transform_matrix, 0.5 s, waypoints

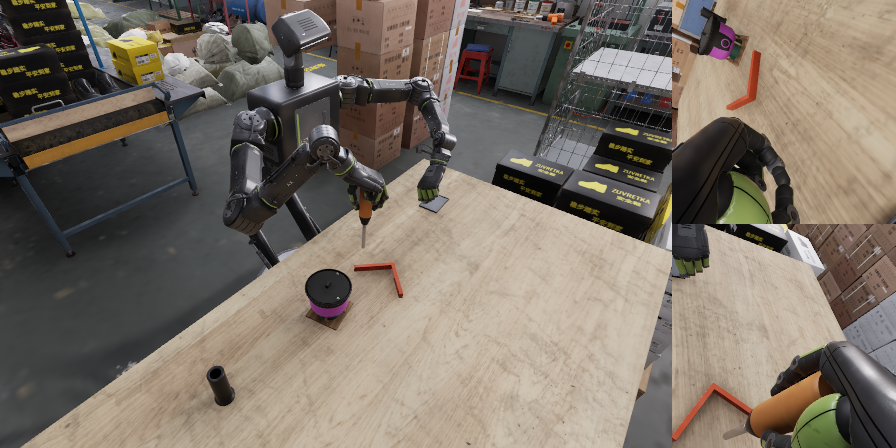R 486 -195 307, -1 2 -100, 64 77 1, 28, tips 15 24 124, 24 67 125, 6 67 125, -10 43 56, -21 41 51. L 472 213 81, 33 0 -94, 12 99 4, 0, tips 18 -39 106, 20 -51 108, 6 -45 64, -10 -42 58, -22 -42 52. Base. Camera 950 -818 884, -52 57 -64, 74 67 -1
right matrix: -0.768 0.641 -0.008 0.486 0.640 0.768 0.018 -0.195 0.018 0.009 -1.000 0.307; gripper: 0.028; thumb: 0.015 0.024 0.124; index: 0.024 0.067 0.125; middle: 0.006 0.067 0.125; ring: -0.010 0.043 0.056; little: -0.021 0.041 0.051
left matrix: -0.936 0.115 0.333 0.472 0.122 0.993 0.000 0.213 -0.330 0.040 -0.943 0.081; gripper: 0.000; thumb: 0.018 -0.039 0.106; index: 0.020 -0.051 0.108; middle: 0.006 -0.045 0.064; ring: -0.010 -0.042 0.058; little: -0.022 -0.042 0.052
base: 0.000 0.000 0.000

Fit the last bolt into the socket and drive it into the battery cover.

right matrix: -0.768 0.640 -0.005 0.485 0.640 0.768 0.020 -0.195 0.017 0.012 -1.000 0.308; gripper: 0.014; thumb: 0.016 0.045 0.118; index: 0.022 0.057 0.122; middle: 0.006 0.056 0.121; little: -0.021 0.041 0.052
left matrix: -0.750 0.303 0.587 0.490 0.249 0.953 -0.175 0.109 -0.613 0.015 -0.790 0.103; thumb: 0.018 -0.043 0.104; index: 0.019 -0.048 0.106; ring: -0.011 -0.042 0.057; little: -0.021 -0.041 0.052
base: 0.000 -0.001 0.000
